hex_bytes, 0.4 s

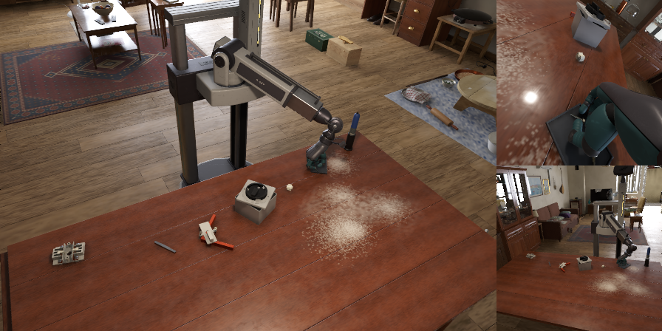R 367 1152 1303, 16 99 -7, -92 12 -37, 0, tips 18 34 104, 18 62 105, 7 35 86, -9 31 78, -18 32 69. Base. Camera 1919, 2 66 75, 100 -3 0

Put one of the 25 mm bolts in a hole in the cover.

7FA81482B800800800FDA800800800800800800800800800800800800800800800800800800
